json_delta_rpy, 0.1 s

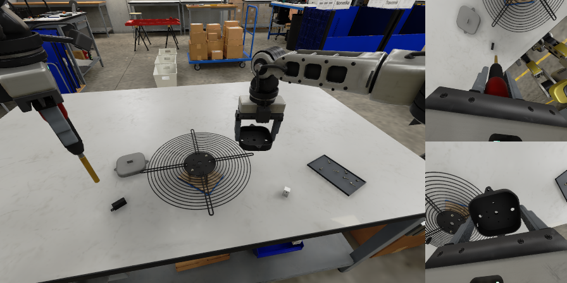R 553 -125 903, 0 0 -100, 0 -100 0, 94. L 389 262 1043, 0 -1 -100, -77 -63 0, 35. Base. Head 0 40. Camera 125 0 1242, 77 0 -64, 0 -100 0

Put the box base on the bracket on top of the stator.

{"right": {"position": {"x": -2.4, "y": 12.7, "z": 1.2}, "rotation": {"roll": 0.0, "pitch": 0.0, "yaw": 7.4}, "grip": 0.76}, "left": {"grip": 0.22}}
